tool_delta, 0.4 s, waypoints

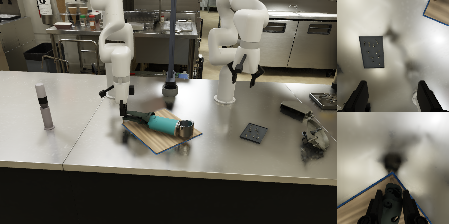R -201 590 1089, 0 100 0, -5 0 100, 30. L 338 415 1052, 0 100 0, -84 0 55, 70. Camera 674, 1 48 88, 100 -3 0

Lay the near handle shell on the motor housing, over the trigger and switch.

R500501502500500500470 L500500500
